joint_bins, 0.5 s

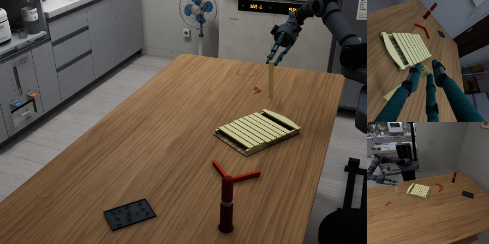R joints 31 18 53 73 0 128 -96, 543 -160 234, 15 89 -42, 6 42 91, 29. Torso joints 703. Base. Camera 183 1660 945, 35 -80 -49, -92 -39 -2

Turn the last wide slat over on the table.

141 155 130 177 153 124 98 54 128 128 128 128
